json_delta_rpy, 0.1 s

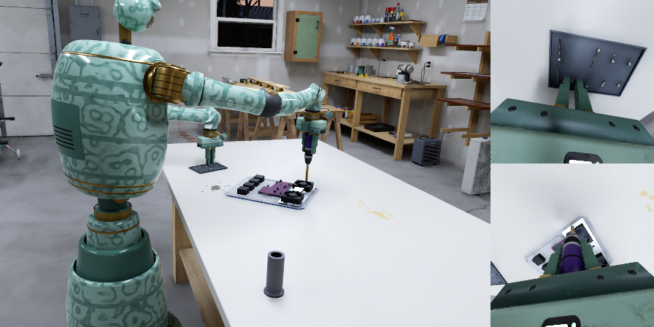R 634 -379 159, 0 1 -100, -7 -100 -1, 32. L 557 92 19, 0 0 -100, -97 24 0, 11. Base. Camera -716 -1223 557, 72 63 -28, 66 -75 4

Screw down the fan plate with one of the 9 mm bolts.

{"right": {"position": {"x": -0.2, "y": -0.1, "z": -0.5}, "grip": 0.00}, "left": {"position": {"x": 0.2, "y": 0.1, "z": -1.1}}}
